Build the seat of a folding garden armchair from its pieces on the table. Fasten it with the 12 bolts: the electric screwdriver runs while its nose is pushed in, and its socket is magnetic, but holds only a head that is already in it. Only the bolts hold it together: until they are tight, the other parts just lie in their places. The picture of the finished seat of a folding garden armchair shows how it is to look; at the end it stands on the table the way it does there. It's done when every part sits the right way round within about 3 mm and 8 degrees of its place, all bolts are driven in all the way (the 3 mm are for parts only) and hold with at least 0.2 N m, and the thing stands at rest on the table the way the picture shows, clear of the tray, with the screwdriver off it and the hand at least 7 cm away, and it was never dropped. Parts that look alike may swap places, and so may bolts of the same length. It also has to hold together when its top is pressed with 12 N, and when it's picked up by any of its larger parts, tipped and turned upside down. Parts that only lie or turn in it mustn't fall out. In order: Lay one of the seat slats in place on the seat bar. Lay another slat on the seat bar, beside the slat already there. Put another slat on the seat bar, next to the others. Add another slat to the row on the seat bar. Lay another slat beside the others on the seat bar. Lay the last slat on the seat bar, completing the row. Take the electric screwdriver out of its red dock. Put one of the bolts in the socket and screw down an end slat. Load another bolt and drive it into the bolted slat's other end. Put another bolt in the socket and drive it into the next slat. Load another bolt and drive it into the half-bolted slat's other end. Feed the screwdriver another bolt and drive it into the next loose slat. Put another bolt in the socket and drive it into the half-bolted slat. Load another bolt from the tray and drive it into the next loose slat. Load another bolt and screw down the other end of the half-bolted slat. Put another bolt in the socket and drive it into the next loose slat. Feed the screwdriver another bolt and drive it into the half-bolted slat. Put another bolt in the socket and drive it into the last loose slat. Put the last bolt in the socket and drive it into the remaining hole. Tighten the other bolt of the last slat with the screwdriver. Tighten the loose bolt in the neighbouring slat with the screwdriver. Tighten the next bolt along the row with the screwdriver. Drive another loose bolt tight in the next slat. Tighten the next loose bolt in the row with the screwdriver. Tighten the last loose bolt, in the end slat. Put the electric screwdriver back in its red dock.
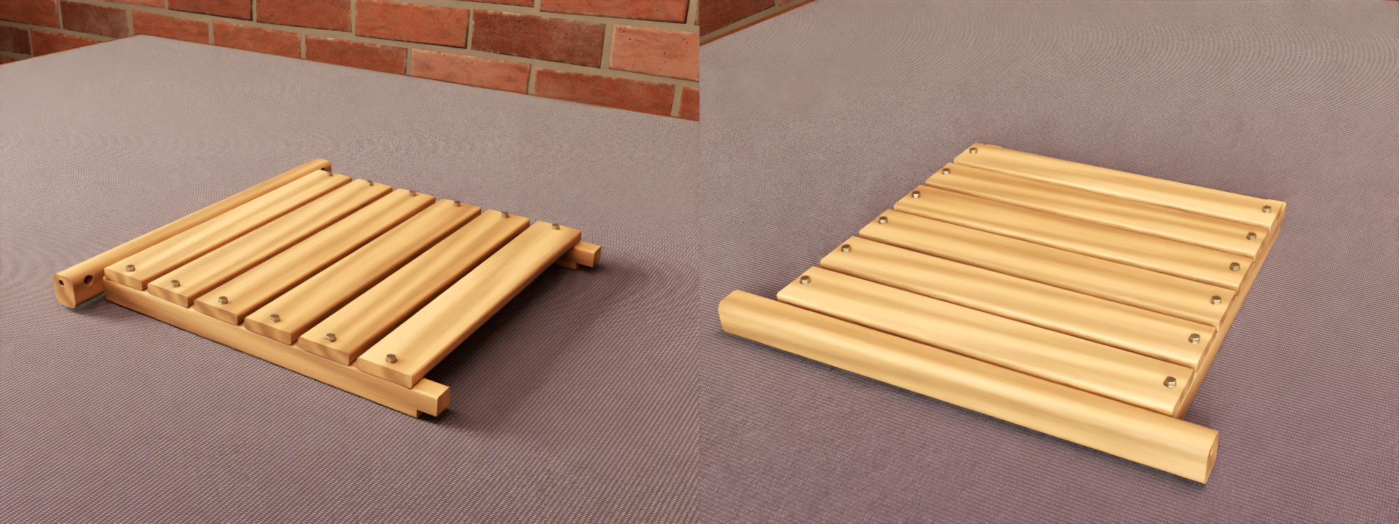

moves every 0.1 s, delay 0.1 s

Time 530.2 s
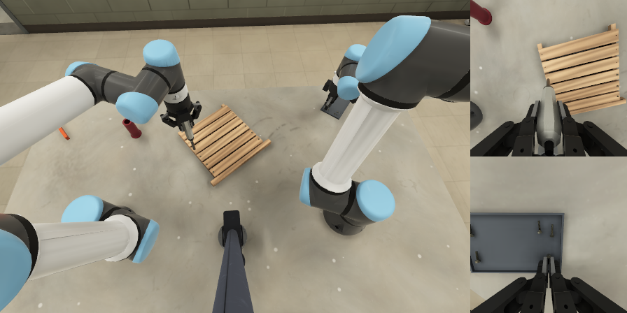C563 R610706418500600500439500421002 L458660362501600500591499541027

R500490500 L500499500
R499482499
R496474498500501500500 L500499500500500500500
R491470496499503501500
R481469491498507503500
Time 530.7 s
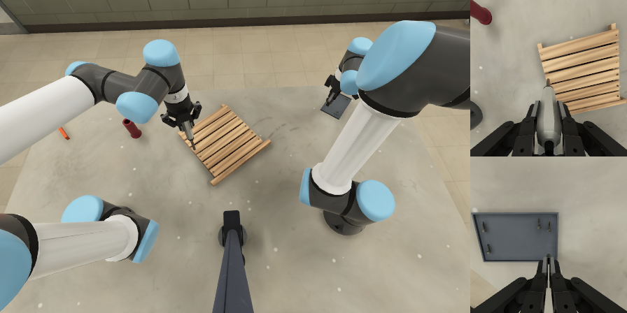C563 R609697417500600501438501421002 L459660362501600500591499541027

R470473485497511506500 L500500500
R462480482496516509500 L499500500
R457485480494520511500
R454489478492522511500 L499500499
R453491478491522510500 L501500498
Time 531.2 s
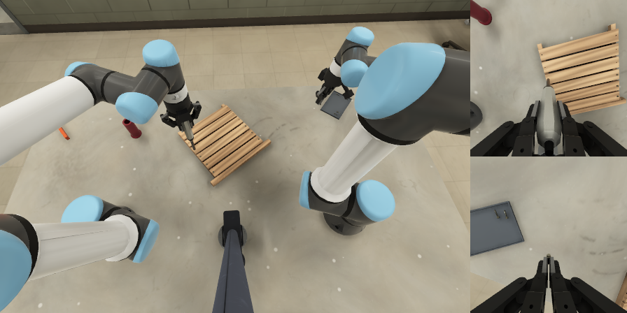C563 R590686409486599496420486442002 L458660362501600500591499541027

R453493478489522510500 L502500499
R454495478488522509500 L502500501
R453497478487522508500 L501500502
R452498478486521507500 L499500502
R452499478484520506500 L498500501
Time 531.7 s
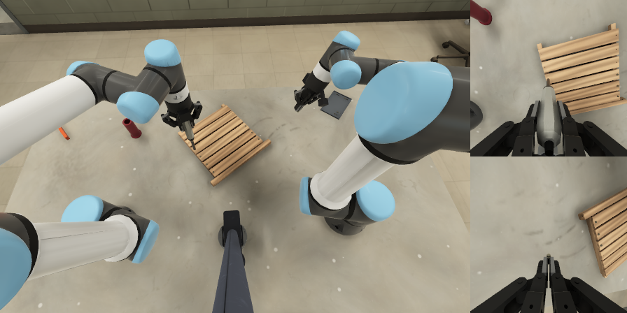C563 R567683398469594487408467479002 L459660362500600500591500541027

R453501477483519505500 L497500499
R453502477483519504500 L498500498
R453503477482519504500 L501500497
R454504476481519503500 L503500498
R455505477481518501500 L503500501
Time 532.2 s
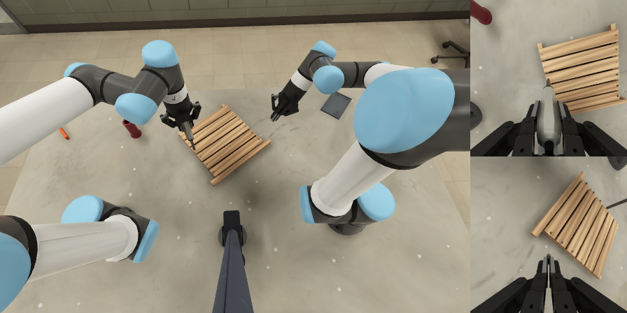C563 R541683387455585473411460524002 L458660362501600501591499541027

R454507476480517500500 L502500503
R454508476480517499500 L499500504
R455510477480516498500 L497500502
R456512477479515498500 L496500499
R459515477481513497500 L498500497
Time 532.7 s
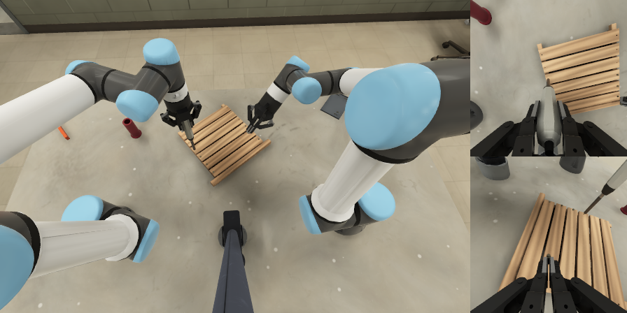C563 R514687373445573459426481564002 L458660363501600499591499541027

R462517479484511497500 L501501496
R470518484489508498500 L502501498
R480518489493505500500 L502501501
R489516494
R496513498 L500502501
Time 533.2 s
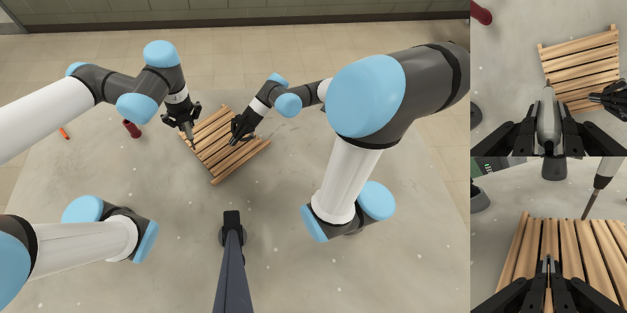C563 R497696365441564451436499577002 L459660362500600500591499541027

R499509499 L500503500
R500506500 L500503500
R500504500 L500503500
R500503500
R500503500500500499500
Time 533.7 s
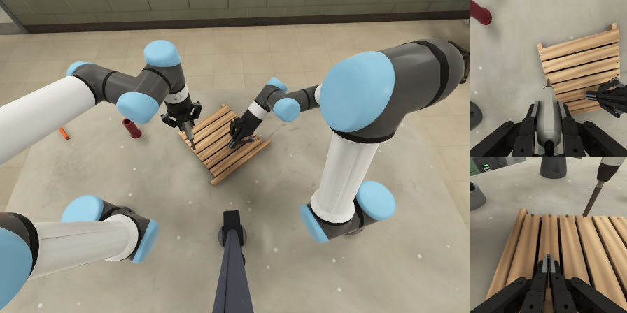C563 R497699364440564451436499577002 L459661362500600500591499541027

hold
L500503500
hold
hold
hold
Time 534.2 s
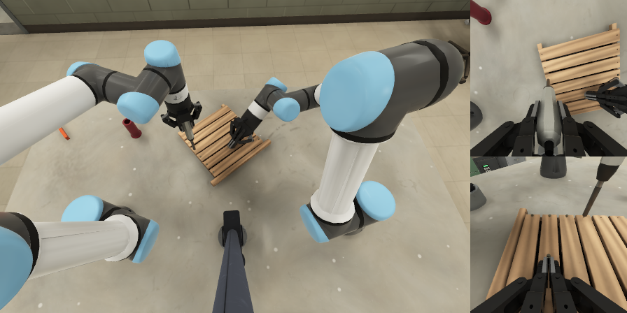C563 R497699365441564451436500577002 L459661362500600500591500541027

L500503500
hold
L500503500
hold
hold
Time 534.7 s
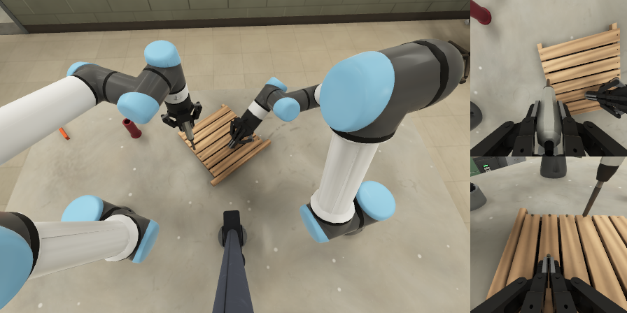C563 R497699365441564451436500577002 L459661362500600500591500541027

hold
hold
hold
hold
hold
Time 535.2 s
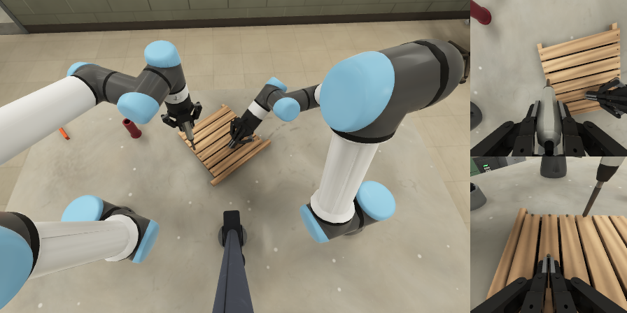C563 R497699365441564451436500577002 L459661362500600500591500541027

hold
hold
hold
hold
hold
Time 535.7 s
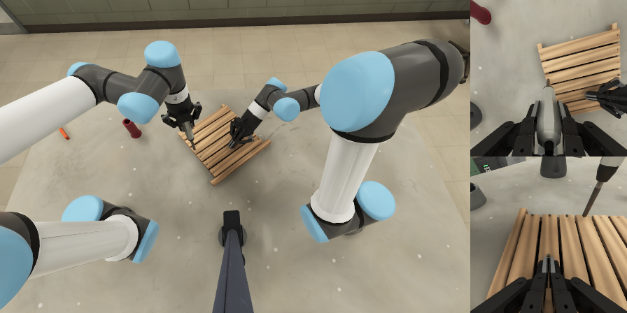C563 R497699365441564451436500577002 L459661362500600500591500541027

hold
hold
hold
hold
hold
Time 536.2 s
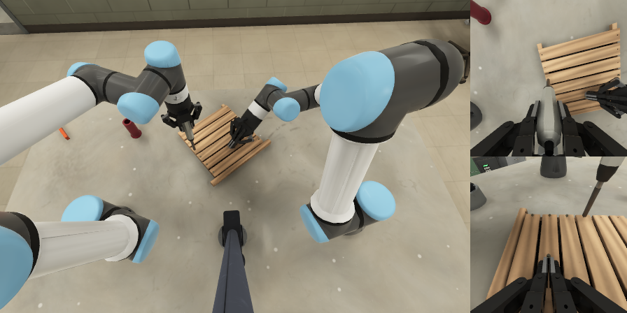C563 R497699365441564451436500577002 L459661362500600500591500541027

hold
hold
hold
hold
hold
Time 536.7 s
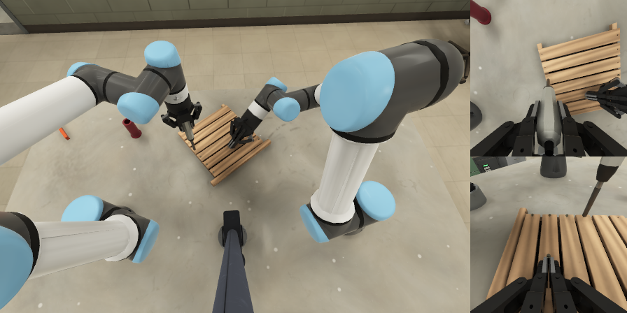C563 R497699365441564451436500577002 L459661362500600500591500541027

hold
hold
hold
hold
hold
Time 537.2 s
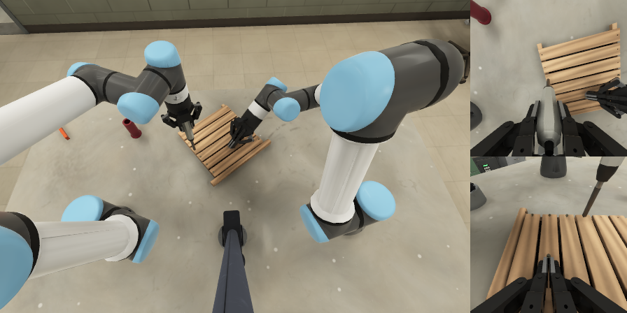C563 R497699365441564451436500577002 L459661362500600500591500541027

hold
hold
hold
hold
hold
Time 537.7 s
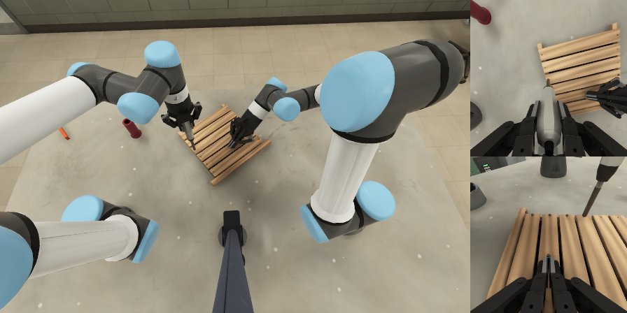C563 R497699365441564451436500577002 L459661362500600500591500541027

hold
hold
hold
hold
hold
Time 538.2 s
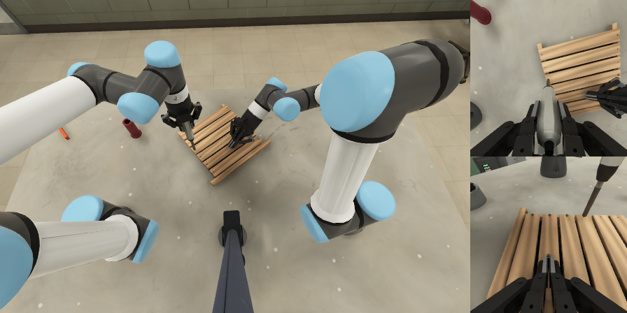C563 R497699365441564451436500577002 L459661362500600500591500541027

hold
hold
hold
hold
hold
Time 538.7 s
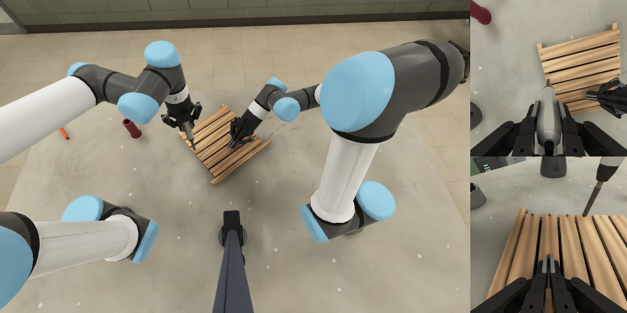C563 R497699365441564451436500577002 L459661362500600500591500541027

L500501500
L500499500
L500495500
L500491499
L501484498501500499500
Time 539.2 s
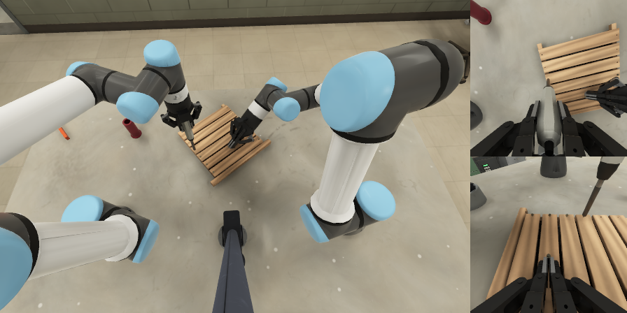C563 R497699365441564451436500577002 L459660362501600500591499541027

L503479497502500498500
R498503499 L507478491505499494500
L511479483509499490500
R498500499 L515483478513499486500
R499497499 L518488475515500482500
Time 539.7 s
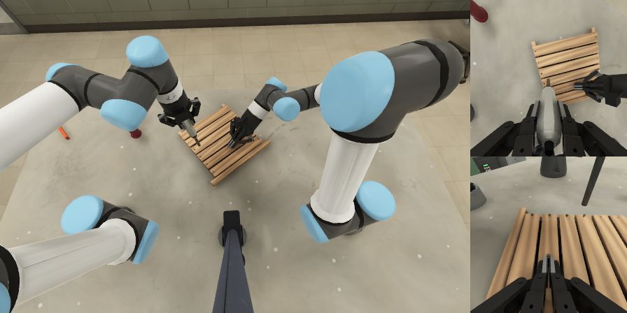C563 R497699365441564451436500577002 L461651358510599508590488541027

R499493500 L519494475515501482500
R500489500 L519499479514501483500
R500488500 L517504486510501487500
R500489500 L514507493507501491500
R500492500 L510508498
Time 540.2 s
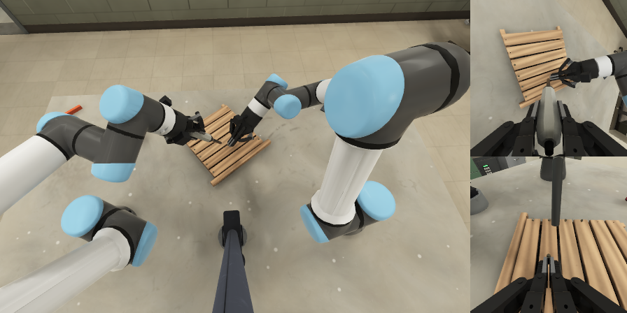C563 R497695364441564452436500577002 L472649346539586532581451533027

R500494500 L507508501501501498500
L504506503
R500499500 L502504502
L501502501
L501501501
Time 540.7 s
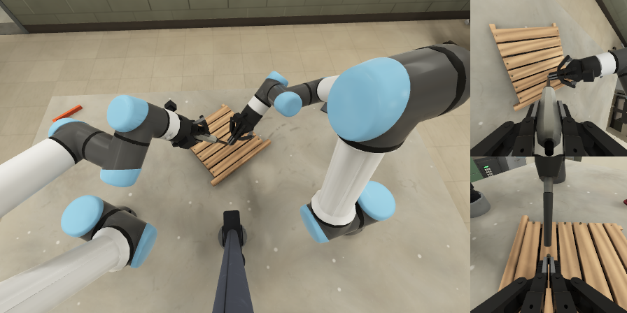C563 R497693364441564451436500577002 L475652347542585533580448531027

L501501501
hold
L500500500
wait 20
L500500500
L501501501
L501503501501499500500
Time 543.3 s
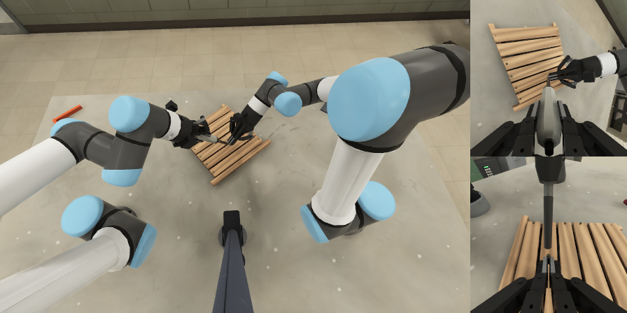C563 R497693364441564451436500577002 L475653347542585533580448531027

L501503501
R500499500 L502503501
L502502501
L501502501
L500502501
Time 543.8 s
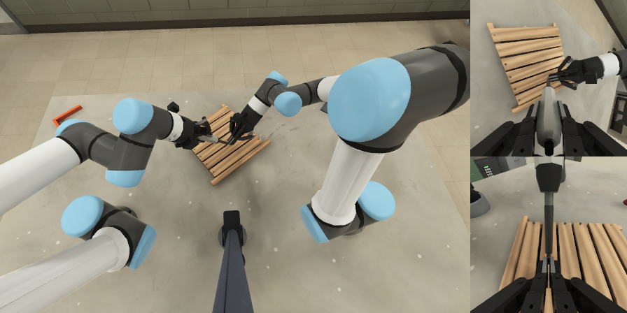C563 R497692364441564452436500577002 L476655348542584534580448532027

L500501501500500499500
L500500501500499499500
L501500501496492496500
L501500501491482492500
R500500500 L501500500488474489500
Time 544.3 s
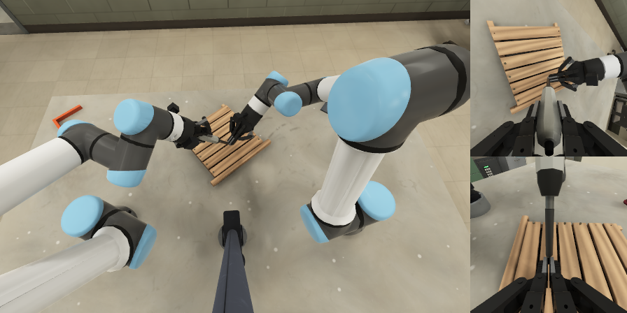C563 R497692364441564451436500577002 L476656348542584534576447537027

L501500499486470488500
L500501500489476490500
L500501500495488494500
L500500500504507502500
L501500501513527511500
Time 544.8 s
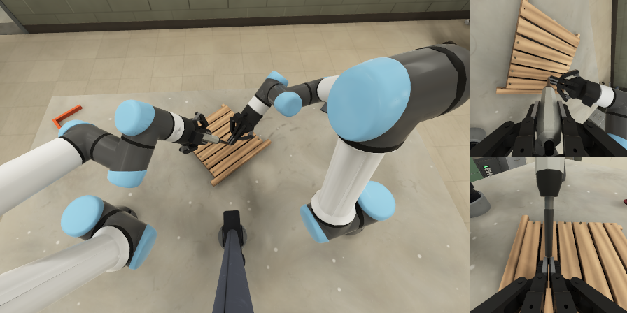C563 R497693365441565452436500577002 L476656348542584534545448573027

L501500501518537515500
L500500501520540516500
L500500500520541516500
L501500500520540516500
L501501500516532513500
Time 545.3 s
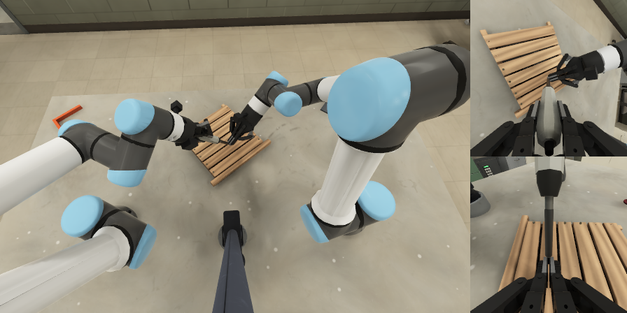C563 R497693365441565452436500577002 L476656348542584534584450521027

L501501501510520508500
L500500501501502501500
L500499500493484494500
L500500500488475490500
L500500500487473489500
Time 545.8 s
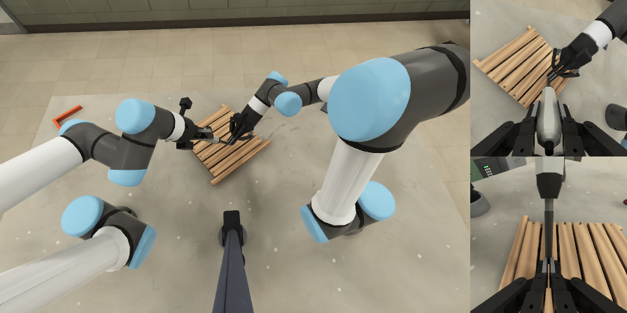C563 R497692365441564452436500577002 L477656348542584534591459489027

L500500500489477490500
L500500500492483492500
L500500500495490495500
L500500500498496498500
hold
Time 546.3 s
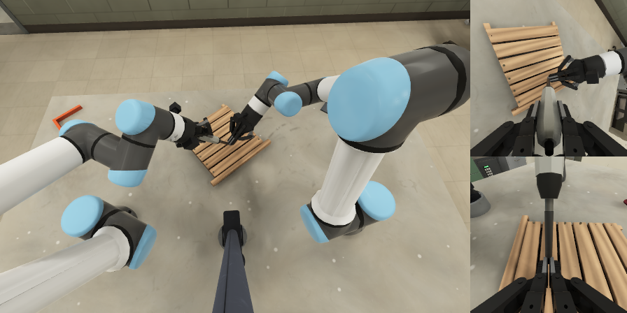C563 R497693364441564451436500577001 L476657348542584534580448530027

L500500501
hold
hold
hold
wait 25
R500500500500500500514
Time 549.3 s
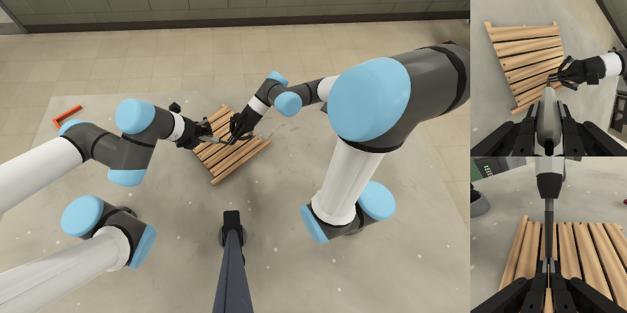C563 R497693365441565452436500577001 L476656348542584533580448531027

R500500500500500500509
hold
hold
hold
L500498499
hold
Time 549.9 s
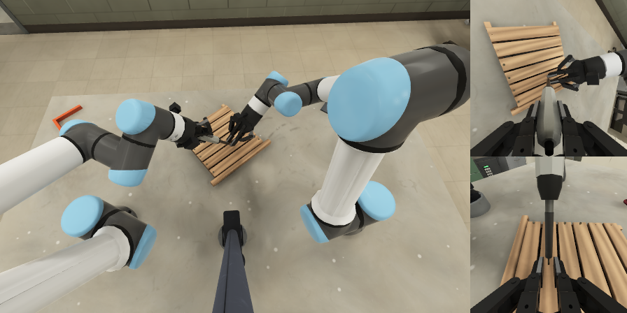C563 R497693365441565452436500577015 L476657348542584534580448531027

R502498501
R504496503 L499498500
R507491506 L498495499
R510486509 L497492498
R516481513 L500488504499499501500
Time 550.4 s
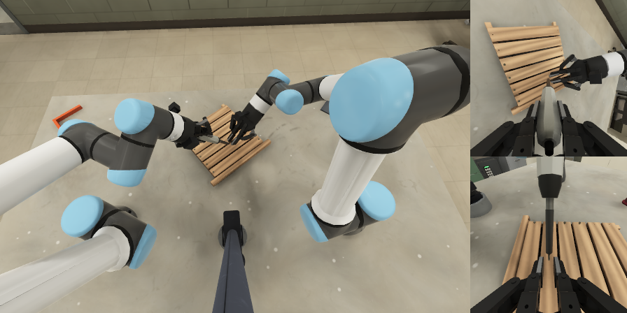C563 R498691365441565452436500577015 L476656348542584534580448531027

R522477516500501499500 L505485513497499503500
R529478519500503496500 L514484530494500506500
R535481522500506494500 L522485545491500509500
R540486525500508491500 L529489557489499512500
R542490526501510489500 L532492562489499512500
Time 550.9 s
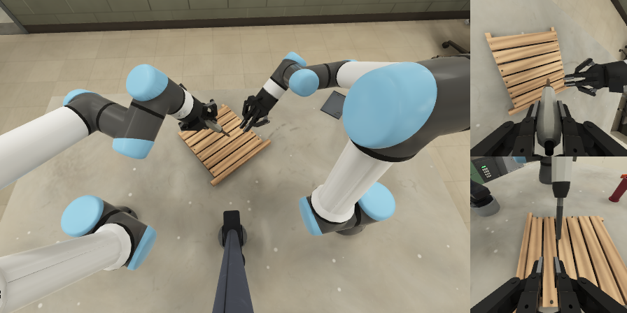C563 R512679375441568456441502581015 L481648360533591526584459536027

R544494526501511488500 L534498563489500513500
R545496526501512487495 L534502561489501513500
R545498526501513487500 L531508555491501512500
R544499526501513488500 L527512546493501509500
R545500526501513488500 L519511532496500506500
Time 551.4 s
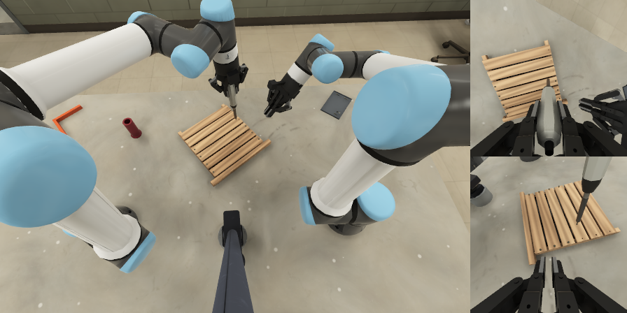C563 R534676387448579467459510591009 L498648389510599506590488541027

R545501526501513488500 L510509518498500503500
R545502526501513488500 L505504508
R545503526501513489500 L501503502501500500500
R545504526501513489500 L500500500501500500500
R545505526501514489500 L500500500
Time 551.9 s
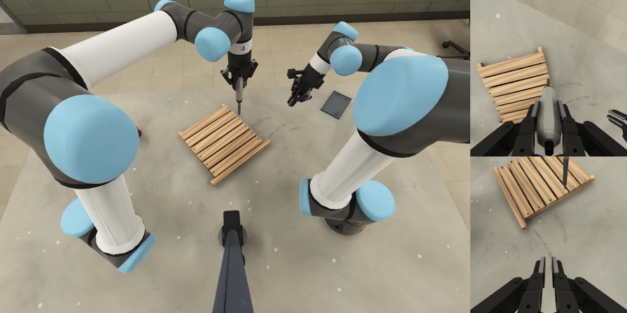C563 R561676402459589481488515598010 L505653401501600501591499541027

R545505526501514489500 L500500500
R545504526501514489500 L500501500
R546506525501515489500
R546508525501515489500 L500501500
R545509525502515490500
